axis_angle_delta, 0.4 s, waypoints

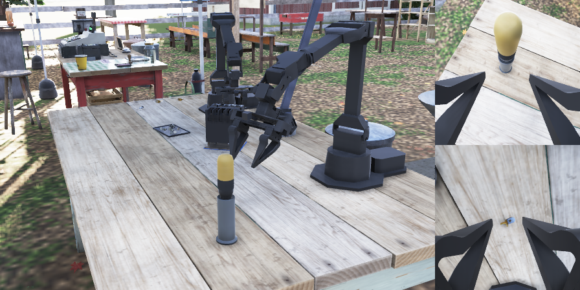R 146 -133 73, 1 4 -100, 97 -24 0, 42. L 477 628 175, 50 18 -85, 35 -94 1, 62. Camera 897 1484 525, -36 -88 -31, -92 39 -2

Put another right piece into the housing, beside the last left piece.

right position: -0.4 -0.8 -0.6; rotation: -0.38 0.14 0.92 0.9; gripper: 4.2
